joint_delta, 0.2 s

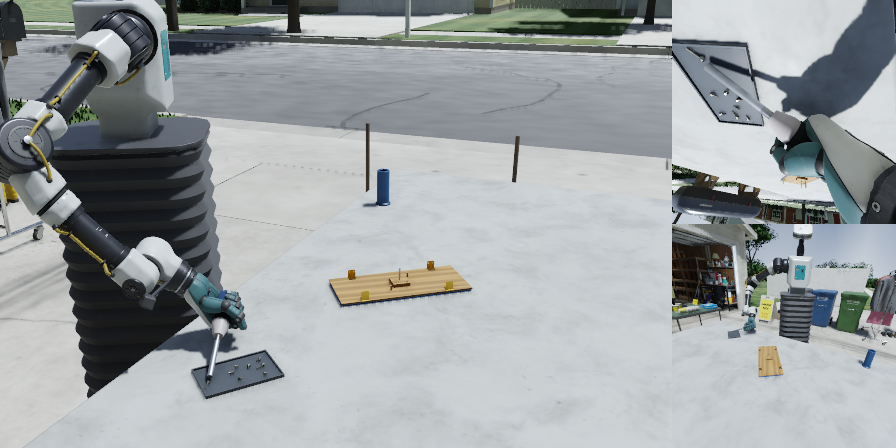R joints -50 53 91 -114 -12 3, 260 -444 66, 98 -20 -3, 2 21 -98, 0, tips 36 63 103, 20 36 70, 5 34 70, -9 31 64, -22 30 62. Torso joints 430. Base. Camera 341 -1617 692, 7 93 -35, 100 -8 -1

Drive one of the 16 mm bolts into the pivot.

R531447489665515315500t499502499i500510486m499511491r499512490l500509484 B500500500
